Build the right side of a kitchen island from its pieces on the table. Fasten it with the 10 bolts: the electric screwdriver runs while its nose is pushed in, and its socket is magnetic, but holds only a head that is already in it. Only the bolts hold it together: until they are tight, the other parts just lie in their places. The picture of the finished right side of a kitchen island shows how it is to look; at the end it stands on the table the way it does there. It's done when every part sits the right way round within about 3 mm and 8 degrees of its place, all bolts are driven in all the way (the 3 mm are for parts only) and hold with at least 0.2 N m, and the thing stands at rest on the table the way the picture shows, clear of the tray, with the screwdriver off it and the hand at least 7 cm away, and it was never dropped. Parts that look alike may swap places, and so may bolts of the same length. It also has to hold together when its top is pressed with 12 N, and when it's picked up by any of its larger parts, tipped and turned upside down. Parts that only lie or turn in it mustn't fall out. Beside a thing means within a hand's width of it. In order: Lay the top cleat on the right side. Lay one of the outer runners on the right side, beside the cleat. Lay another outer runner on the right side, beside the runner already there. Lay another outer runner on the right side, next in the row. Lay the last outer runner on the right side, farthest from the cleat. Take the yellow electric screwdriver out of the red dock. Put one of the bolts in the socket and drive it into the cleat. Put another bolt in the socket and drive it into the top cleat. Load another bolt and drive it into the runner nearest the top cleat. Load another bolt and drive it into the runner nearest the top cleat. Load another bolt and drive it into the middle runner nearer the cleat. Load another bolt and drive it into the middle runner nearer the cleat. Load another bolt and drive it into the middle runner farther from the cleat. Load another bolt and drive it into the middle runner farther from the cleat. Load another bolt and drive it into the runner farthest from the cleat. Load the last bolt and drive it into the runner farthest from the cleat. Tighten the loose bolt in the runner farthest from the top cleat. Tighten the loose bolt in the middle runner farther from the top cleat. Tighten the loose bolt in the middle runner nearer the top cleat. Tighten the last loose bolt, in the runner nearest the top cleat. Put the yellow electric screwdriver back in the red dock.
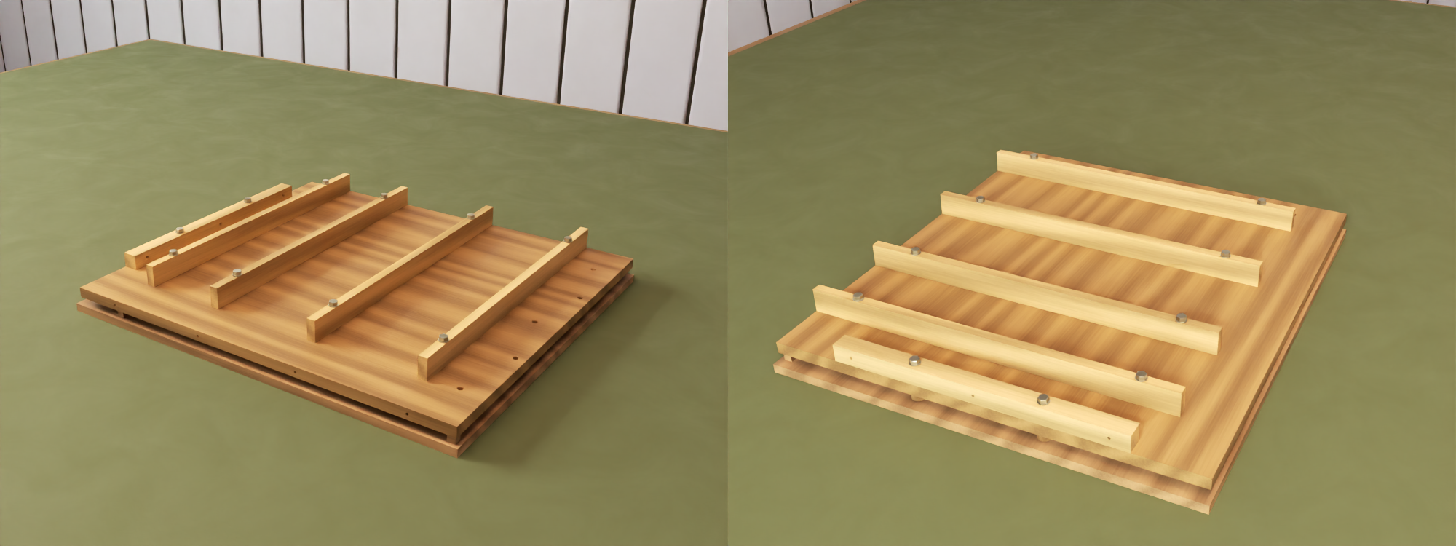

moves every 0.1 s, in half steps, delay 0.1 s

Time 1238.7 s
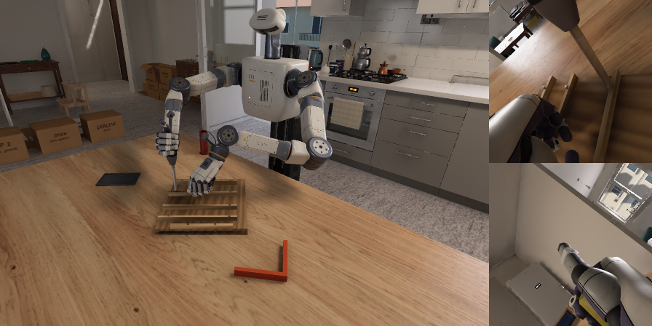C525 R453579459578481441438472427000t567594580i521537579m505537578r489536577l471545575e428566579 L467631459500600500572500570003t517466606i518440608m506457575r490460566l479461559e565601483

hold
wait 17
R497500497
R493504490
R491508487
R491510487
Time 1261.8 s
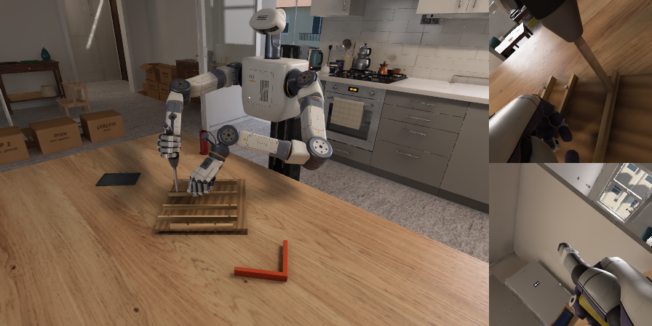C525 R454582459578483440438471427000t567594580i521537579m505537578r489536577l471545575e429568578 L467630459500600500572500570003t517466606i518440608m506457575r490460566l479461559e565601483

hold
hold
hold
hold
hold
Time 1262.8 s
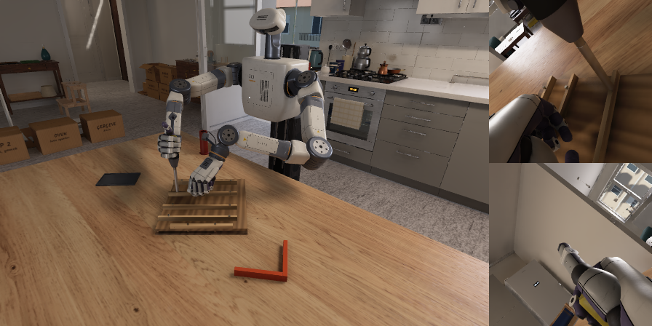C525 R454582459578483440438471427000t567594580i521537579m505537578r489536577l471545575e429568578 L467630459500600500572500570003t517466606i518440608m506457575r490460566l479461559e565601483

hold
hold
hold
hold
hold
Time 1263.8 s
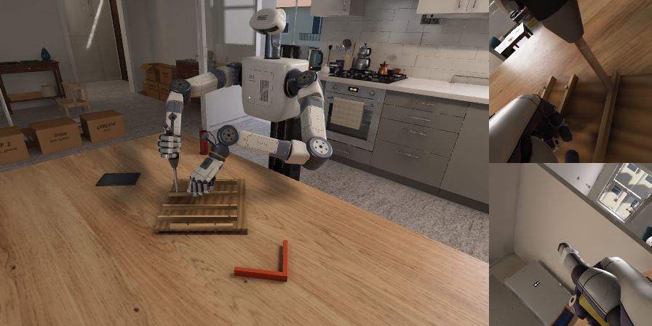C525 R454582459578482440438472427000t567594580i521537579m505537578r489536577l471545575e429568578 L467630459500600500572500570003t517466606i518440608m506457575r490460566l479461559e565601483

hold
R501510498
R500512500
R502514501
hold
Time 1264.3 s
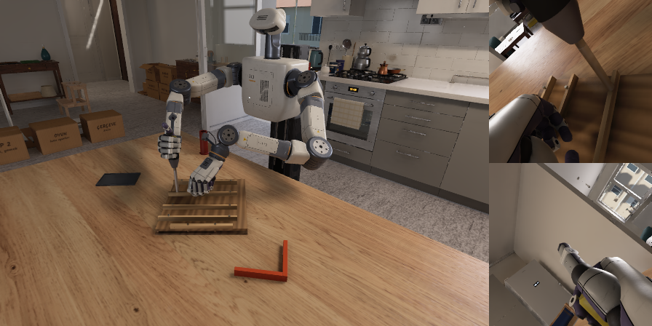C525 R455582459579483441438471427000t567594580i521537578m505537578r489536577l471545575e429568578 L467630459500600500572500570003t517466606i518440608m506457575r490460566l479461559e565601483

Rm500501493
hold
hold
hold
hold
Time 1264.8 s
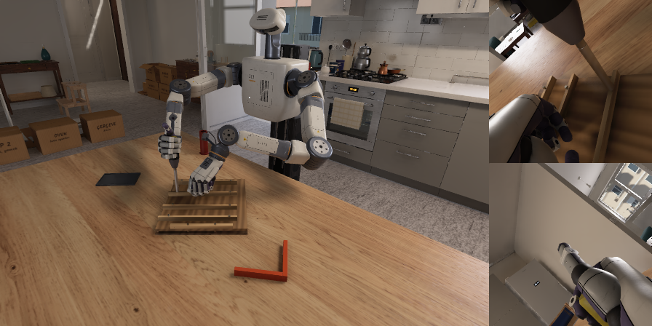C525 R455582459579483441438471427000t567594580i521537579m505537578r489536577l471545575e429568578 L467630459500600500572500570003t517466606i518440608m506457575r490460566l479461559e565601483

hold
hold
hold
hold
hold
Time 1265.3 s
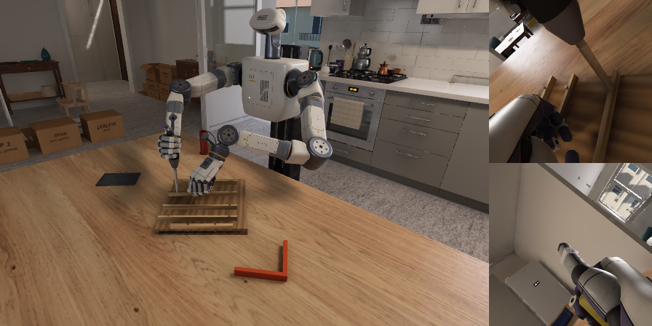C525 R455582459578483440438471427000t567594580i521537579m505537578r489536577l471545575e429568578 L467630459500600500572500570003t517466606i518440608m506457575r490460566l479461559e565601483

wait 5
R498506499
R494502499
R487500499499500493500
R478500499500500487500
R461500499500500476500
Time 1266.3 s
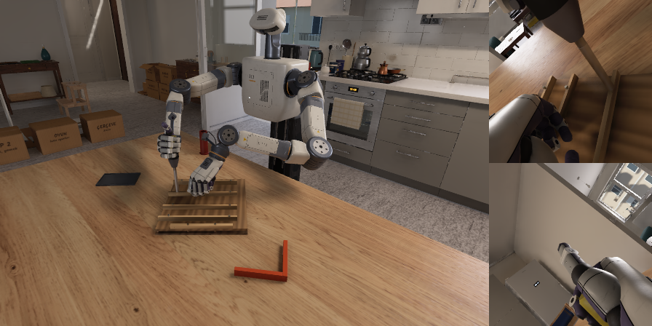C525 R453582459578481441438472427000t567594580i521537579m505537578r489536577l471545575e429568578 L467630459500600500572500570003t517466606i518440608m506457575r490460566l479461559e565601483

R445500499502500468500
R435504498500500462500
R432508499501500461500
R434512500501500461500
R440514501501502465500
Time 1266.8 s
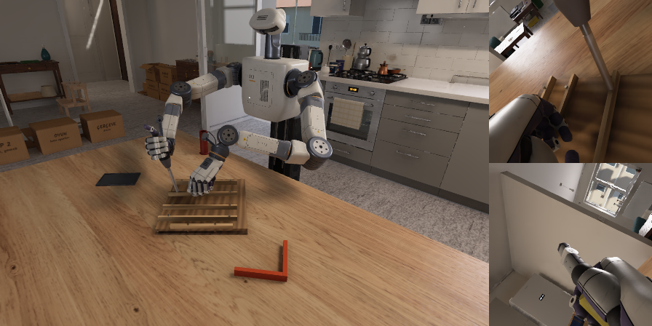C525 R440580459571462440433490427000t567594580i521537579m505537578r489536577l471545575e430572578 L467630459500600500572500570003t517466606i518440608m506457575r490460566l479461559e565601483

R453516501500502471500
R468512498501500478500
R483506499
R494500499501500494500
R500494500
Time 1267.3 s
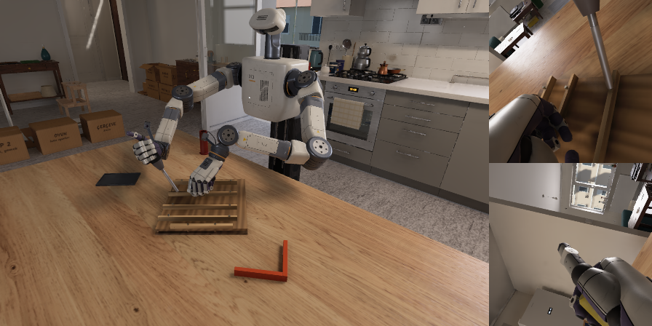C525 R431582459562450440432503427000t567594580i521537579m505537578r489536577l471545575e432575577 L467631459500600500572500570003t517466606i518440608m506457575r490460566l479461559e565601483

R500490500
hold
hold
hold
hold
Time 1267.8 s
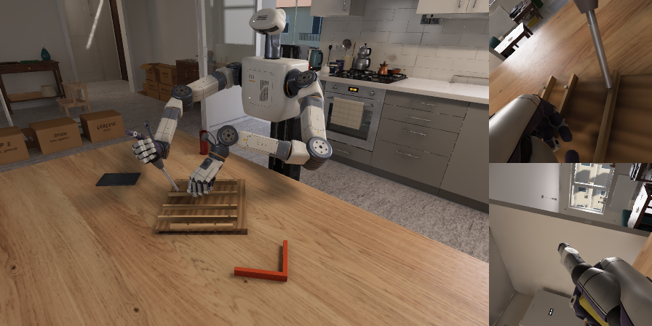C525 R431581459562449440432504427000t567594580i521537579m505537578r489536577l471545575e431574578 L467631459500600500572500570003t517466606i518440608m506457575r490460566l479461559e565601483

R500498500
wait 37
R502490501 L498498499
R502468501501500503500 L488492492500502500500
R506448496501502512500e482460505 L478486485500504500500
R521440488500506529500 L466480478500508500500
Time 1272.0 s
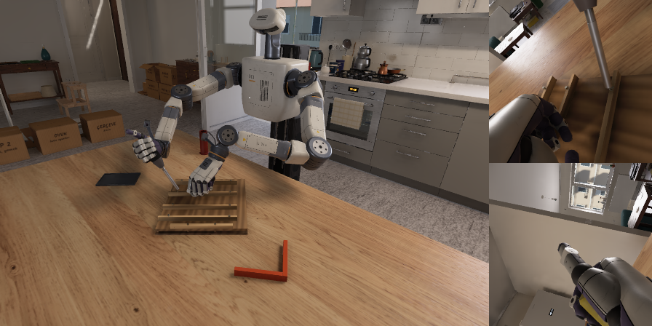C525 R431577459562449440432503427000t567594580i521537579m505537578r489536577l471545575e429571579 L465630458500600500572500569003t517466606i518440608m506457575r490460566l479461559e563600483

R538444480501508545500 L462478473500508500500
R547450475502510554500 L461478471499508502500
R544460476502510552500 L465480475499508502500
R535470481502508543500 L472482480499506502500
R523480489502504529500 L482486487500504500500
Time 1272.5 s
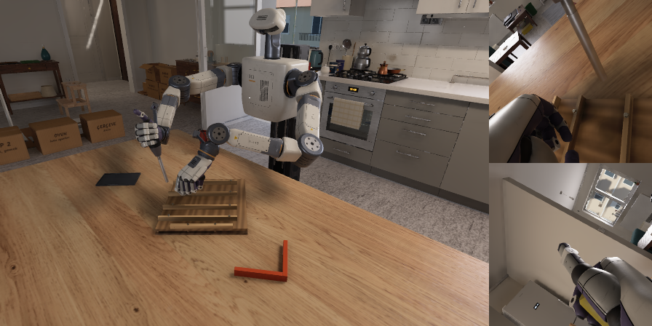C525 R440567454571474435430478432000t567594580i521537579m505537578r489536577l471545575e429561577 L457625452500600500576500564003t517466606i518440608m506457575r490460566l479461559e554596482

R511488496500502515500 L492494494
hold
hold
R500498500502500501500 L500498500
hold
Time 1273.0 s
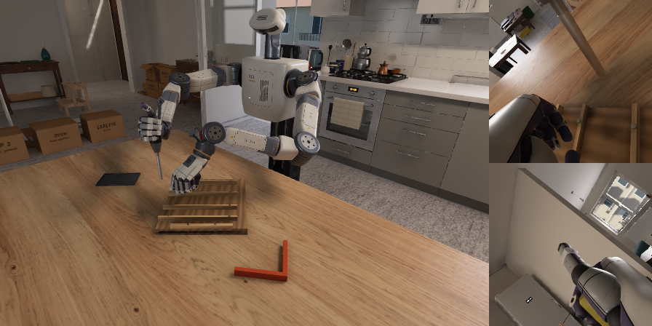C525 R442565453573481434432472433000t567594580i521537579m505537578r489536577l471545575e429560577 L455624451500600500577500564003t517466606i518440608m506457575r490460566l479461559e553596482

hold
R500498500
hold
B500506497
B500520490
B500537482
B500548477
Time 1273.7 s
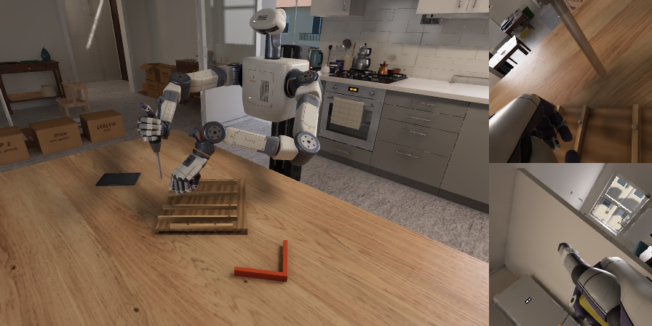C525 R442565452571481433430472434000t567594580i521537579m505537578r489536577l471545575e433560575 L455624450500600499578500562003t517466606i518440608m506457575r490460566l479461559e555595476

B499550477
B498543480
B498527486
B499513492
B499513493
